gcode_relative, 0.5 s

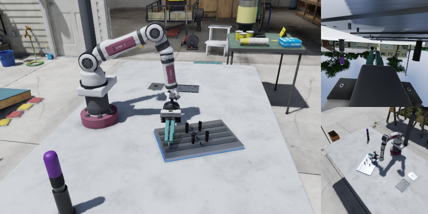R 363 -189 817, 9 -95 -30, 100 9 3, 6. Camera 501 -946 1355, -19 87 -46, 98 20 -3

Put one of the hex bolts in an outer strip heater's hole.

G91 G1 X-2.2 Y-3.6 Z-10.7 A-0.6 B1.0 C0.1 S0.1
